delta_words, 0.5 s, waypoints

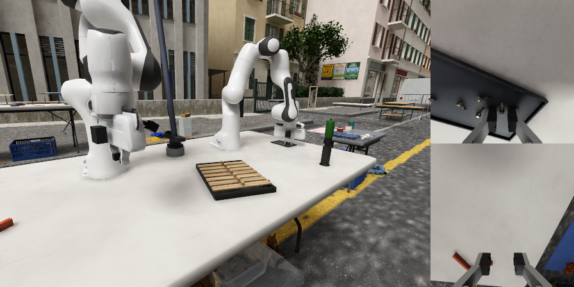R -232 164 487, 0 100 0, 74 0 -67, 30. L 502 338 1369, 0 100 0, 87 0 -50, 14. Camera 355, 0 25 97, 100 -2 0

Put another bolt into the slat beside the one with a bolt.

R right 0 L down 2 close 5
